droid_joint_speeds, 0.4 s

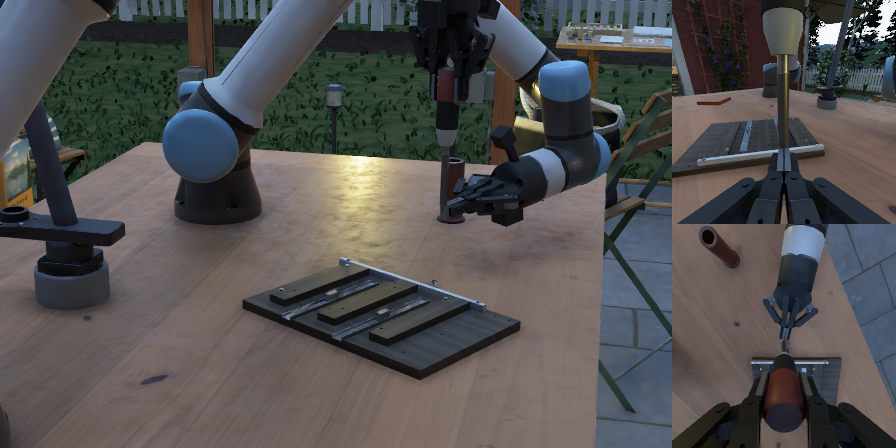R joints 46 38 49 86 90 -14, 481 216 1042, 0 0 -100, 87 -50 0, 31. L joints -13 39 93 51 53 5, 496 234 859, -64 -76 -12, -76 65 0, 0. Camera 687 -1263 1324, -23 92 -31, 97 24 0

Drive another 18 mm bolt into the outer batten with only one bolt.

[0.00, 0.00, 0.00, 0.00, 0.00, 0.00, 0.88, 0.00, 0.00, 0.00, 0.00, 0.00, 0.00, 0.82]
